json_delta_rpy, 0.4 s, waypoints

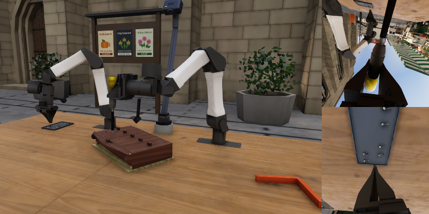R 209 -580 46, 16 -4 -99, -25 96 -8, 2. L 328 -102 231, -8 -100 3, 100 -8 3, 29. Camera 1119 433 368, -91 -37 -19, -38 93 1

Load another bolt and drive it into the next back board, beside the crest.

{"right": {"position": {"x": 58.3, "y": 68.6, "z": 12.5}, "rotation": {"roll": 6.8, "pitch": -8.0, "yaw": -3.0}, "grip": 0.00}, "left": {"rotation": {"roll": 0.0, "pitch": 0.1, "yaw": -0.1}, "grip": 0.32}}
